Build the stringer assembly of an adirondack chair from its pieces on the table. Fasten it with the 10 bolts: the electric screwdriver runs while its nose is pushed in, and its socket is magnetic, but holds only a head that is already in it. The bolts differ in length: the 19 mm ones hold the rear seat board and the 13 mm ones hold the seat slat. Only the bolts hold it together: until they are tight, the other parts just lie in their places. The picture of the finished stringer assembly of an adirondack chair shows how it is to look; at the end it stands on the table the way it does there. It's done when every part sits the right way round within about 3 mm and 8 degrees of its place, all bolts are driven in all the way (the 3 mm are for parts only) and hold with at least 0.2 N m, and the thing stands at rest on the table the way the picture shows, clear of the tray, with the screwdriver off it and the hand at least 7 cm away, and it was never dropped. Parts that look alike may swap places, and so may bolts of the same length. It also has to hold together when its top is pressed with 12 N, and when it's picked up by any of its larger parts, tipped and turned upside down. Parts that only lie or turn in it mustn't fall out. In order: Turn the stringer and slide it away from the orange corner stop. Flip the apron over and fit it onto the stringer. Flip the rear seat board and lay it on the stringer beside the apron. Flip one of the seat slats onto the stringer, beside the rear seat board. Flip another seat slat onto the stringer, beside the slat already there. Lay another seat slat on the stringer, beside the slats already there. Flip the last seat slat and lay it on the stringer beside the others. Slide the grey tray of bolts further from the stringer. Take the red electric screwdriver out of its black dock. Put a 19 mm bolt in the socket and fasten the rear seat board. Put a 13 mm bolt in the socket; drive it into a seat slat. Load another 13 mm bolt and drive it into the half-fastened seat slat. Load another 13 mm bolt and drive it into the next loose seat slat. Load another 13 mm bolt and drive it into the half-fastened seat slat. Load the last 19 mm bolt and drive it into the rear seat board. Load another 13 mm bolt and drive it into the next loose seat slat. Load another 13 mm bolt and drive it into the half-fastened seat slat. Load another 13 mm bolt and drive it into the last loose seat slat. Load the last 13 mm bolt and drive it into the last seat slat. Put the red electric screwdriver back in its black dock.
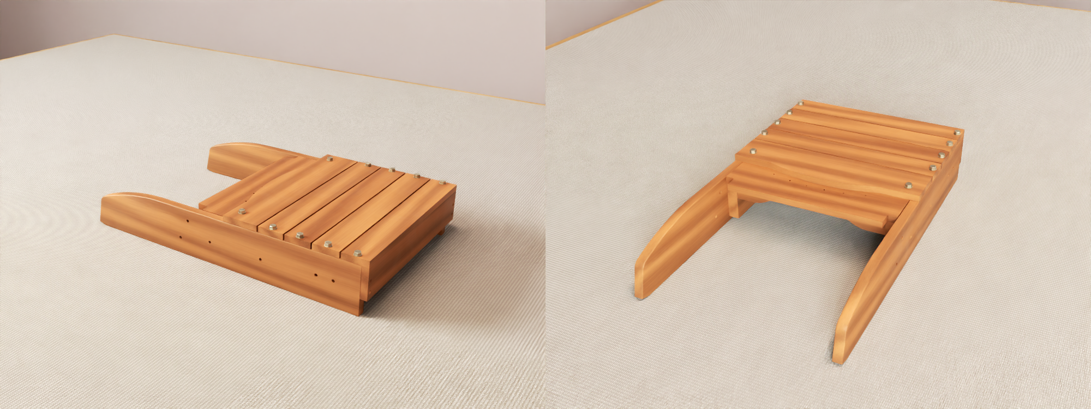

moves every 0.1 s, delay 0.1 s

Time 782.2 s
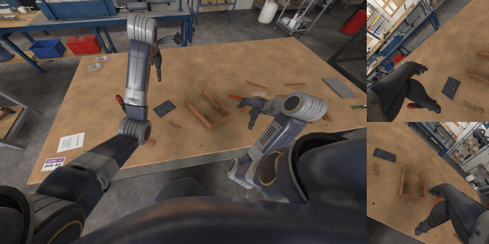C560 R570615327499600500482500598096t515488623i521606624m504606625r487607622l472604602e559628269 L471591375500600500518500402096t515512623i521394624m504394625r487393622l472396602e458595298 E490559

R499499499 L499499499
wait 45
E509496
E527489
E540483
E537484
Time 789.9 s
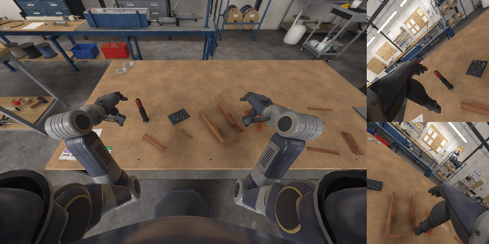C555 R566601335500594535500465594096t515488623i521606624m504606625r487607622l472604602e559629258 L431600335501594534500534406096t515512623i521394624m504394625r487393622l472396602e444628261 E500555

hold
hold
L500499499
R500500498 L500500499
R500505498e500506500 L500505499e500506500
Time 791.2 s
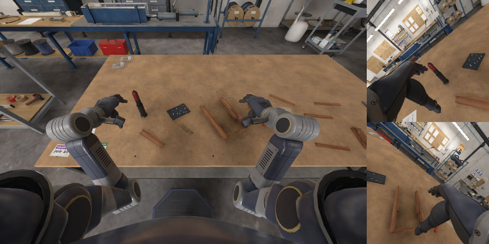C555 R568606335500594534500466594096t515488623i521606624m504606625r487607622l472604602e560631256 L433606337501594533499533406096t515512623i521394624m504394625r487393622l472396602e447631259 E500555

L500505499
R500500499
hold
hold
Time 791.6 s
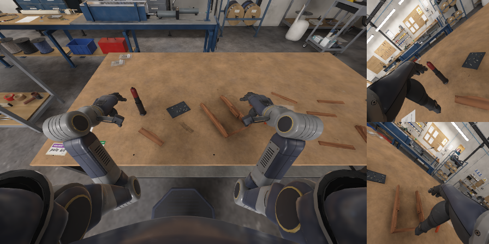C554 R566606338500594535499465594096t515488623i521606624m504606625r487607622l472604602e559634261 L431606338501594534500534406096t515512623i521394624m504394625r487393622l472396602e445633263 E500555

hold
hold
hold
hold
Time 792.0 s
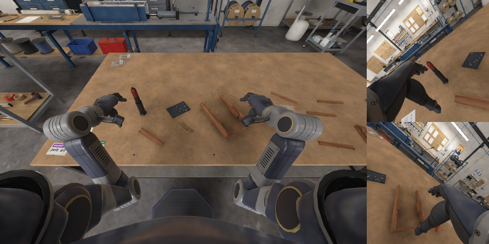C554 R566606338500594535499465594096t515488623i521606624m504606625r487607622l472604602e559634261 L431606338501594534500534406096t515512623i521394624m504394625r487393622l472396602e445633263 E500555

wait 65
B500499500
B502491500
B504476500
B507462500
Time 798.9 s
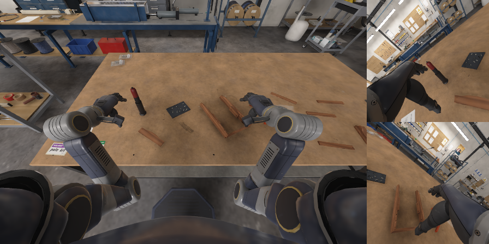C554 R566606338500594535499465594096t515488623i521606624m504606625r487607622l472604602e560634261 L431606338501594534500534406096t515512623i521394624m504394625r487393622l472396602e446633263 E500555

B509452500
B509450500
B508455500
B506466500
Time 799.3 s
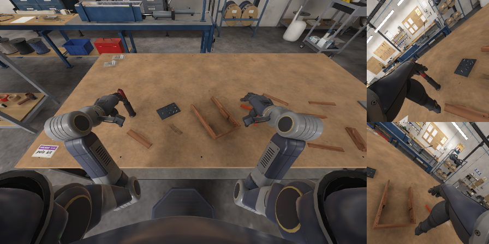C555 R571604337500594534501466594096t515488623i521606624m504606625r487607622l472604602e563631259 L436603338501594534499534406096t515512623i521394624m504394625r487393622l472396602e448631263 E500555

B503482500
hold
hold
hold
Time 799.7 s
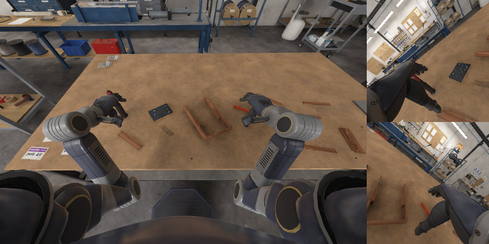C555 R566605336499594535499465594096t515488623i521606624m504606625r487607622l472604602e559633259 L431605336500594534500534406096t515512623i521394624m504394625r487393622l472396602e444632261 E500555

hold
hold
hold
hold
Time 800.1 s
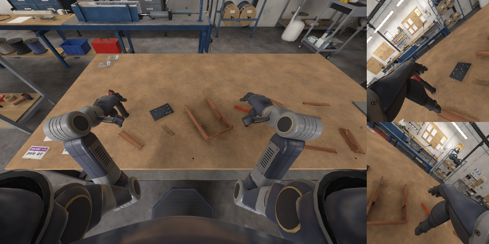C555 R568602337500594535500465594096t515488623i521606624m504606625r487607622l472604602e561630260 L433602338501594534499534406096t515512623i521394624m504394625r487393622l472396602e446630263 E500555

hold
hold
hold
hold
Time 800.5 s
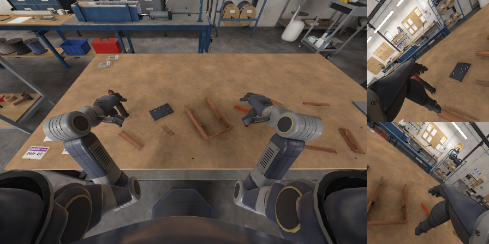C555 R568602337500594535500465594096t515488623i521606624m504606625r487607622l472604602e560630260 L433602338501594534499534406096t515512623i521394624m504394625r487393622l472396602e446630263 E500555

Ri501500500r500495501
Rm501500500r500472499l501485506
Ri502500500m502500500r501440477l505454502
Rr502441452l507437478
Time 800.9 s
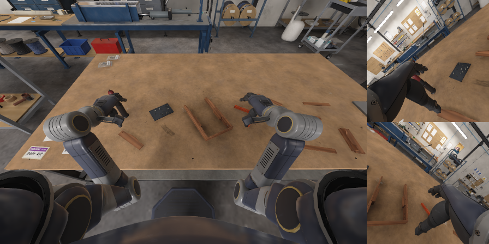C555 R568602337500594535500465594096t515488623i522605624m504606625r487598623l472602604e560630260 L433602338501594534499534406096t515512623i521394624m504394625r487393622l472396602e446630263 E500555

Rr504465447l506452454
Rr502492467l504480458
Rr500500488l501498479
Rl500501493
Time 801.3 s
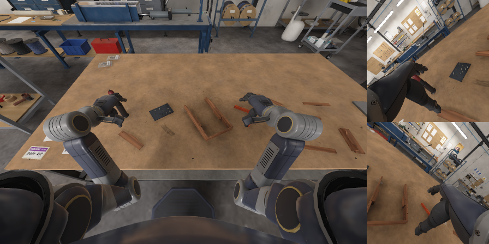C555 R568602337500594535500465594096t515488623i523606624m506606625r490540569l478538567e560630260 L433602338501594534499534406096t515512623i521394624m504394625r487393622l472396602e446630263 E500555

R500500500r500500498l500501497
R499503505499500500500r500500499
R498507511497501500500l501500499
R496513521495501500500l501500499
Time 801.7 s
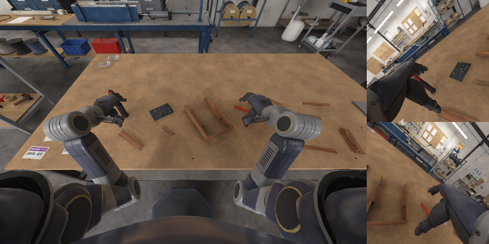C555 R568603338500594534500466594096t515488623i523606624m506606625r490540566l478539560e560630260 L433602338501594534499534406096t515512623i521394624m504394625r487393622l472396602e446630263 E500555

R495519529494502500500
R495523535493502501500
R494525538492502501500
R494526538491503500500
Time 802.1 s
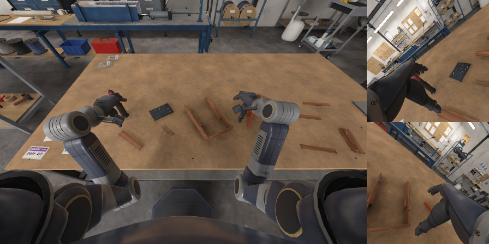C555 R566611350500597525503475597096t515488623i523606624m506606625r490540566l479539560e562628266 L433602338501594534499534406096t515512623i521394624m504394625r487393622l472396602e446630263 E500555

R493526539491503500500
R493526539492502500500
R494526538492502500500
R494528533493502500500
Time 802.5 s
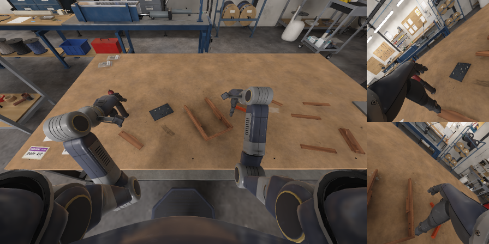C555 R563623367500599510507490599096t515488623i523606624m506606625r490540566l479539560e563624277 L433602338501594534499534406096t515512623i521394624m504394625r487393622l472396602e446630263 E500555

R495531526495502500500
R496533517497501500500
R499531510499501500500
R499524503
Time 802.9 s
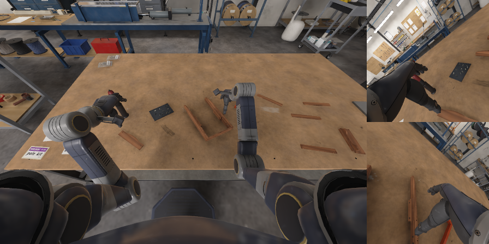C555 R563634377500600501509499600096t515488623i523606624m506606625r490540566l479539560e564618282 L434599336501594534500534406096t515512623i521394624m504394625r487393622l472396602e448627261 E500555

R500516500
R500507499
R500502499500500500500
hold
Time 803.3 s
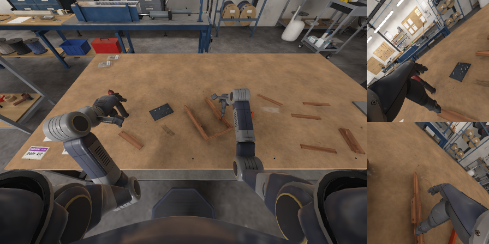C555 R561644380500600501510499600096t515488623i523606624m506606625r490540566l479539560e562622281 L433602338501594534499534406096t515512623i521394624m504394625r487393622l472396602e446630262 E500555

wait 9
R500499499
hold
hold
hold
hold
hold
R500500499
R500504498
R499510498
R499514498
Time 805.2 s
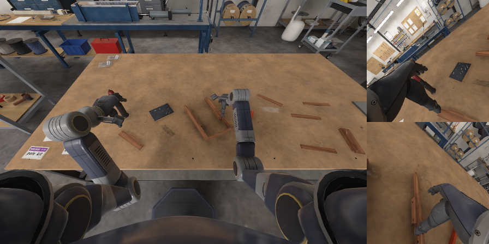C555 R561645380500600501510499600096t515488623i523606624m506606625r490540566l479539560e562622281 L433602338501594534499534406096t515512623i521394624m504394625r487393622l472396602e446630262 E500555

R499517498
R500516498
R500513498
R500510499
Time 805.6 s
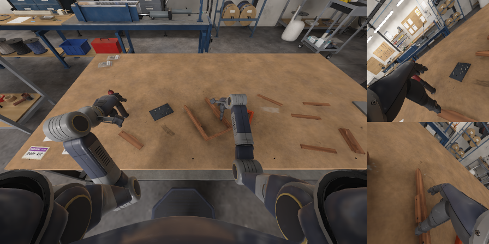C555 R561652379500600500510500600096t515488623i523606624m506606625r490540566l479539560e561623278 L433602338501594534499534406096t515512623i521394624m504394625r487393622l472396602e446630262 E500555

R500509499
R500507499
R500505499
hold
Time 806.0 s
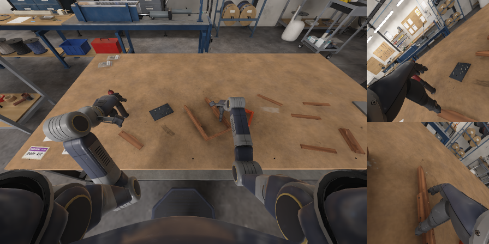C555 R561656379500600501510499600096t515488623i523606624m506606625r490540566l479539560e561624277 L433602338501594534499534406096t515512623i521394624m504394625r487393622l472396602e446630262 E500555

hold
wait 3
R500499499500499500500
R500499499500497500500
R500499499500494500500
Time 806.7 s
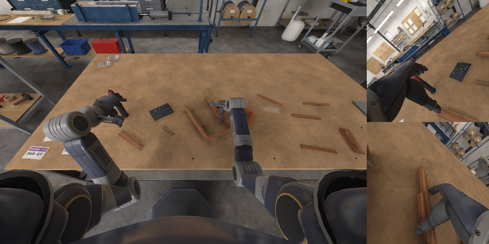C555 R561657379500600500508500600096t515488623i523606624m506606625r490540566l479539560e561624277 L433602338501594534499534406096t515512623i521394624m504394625r487393622l472396602e446630262 E500555

R500499499500492501500
R500499499500489501500
R500499499500487500500
R499500500500487500500
